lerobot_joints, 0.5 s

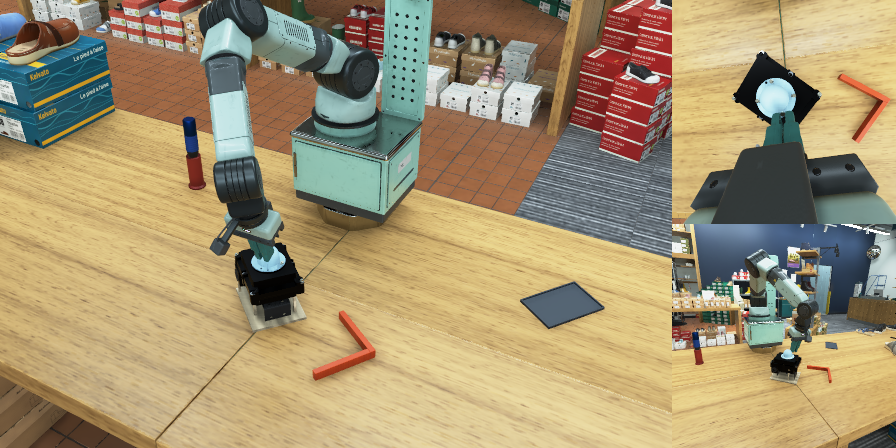R joints 18 55 41 91 -33 70 -150, 453 33 174, -35 -7 -94, -7 100 -4, 6. Camera 1320 669 973, -72 -40 -57, -48 88 0
{"j1.pos": 17.9, "j2.pos": 55.0, "j3.pos": 40.9, "j4.pos": 91.2, "j5.pos": -33.3, "j6.pos": 69.6, "j7.pos": -149.5, "grip.pos": 6}

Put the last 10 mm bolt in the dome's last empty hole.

{"j1.pos": 19.5, "j2.pos": 58.8, "j3.pos": 40.2, "j4.pos": 89.2, "j5.pos": -34.1, "j6.pos": 67.8, "j7.pos": -152.5, "grip.pos": 0}
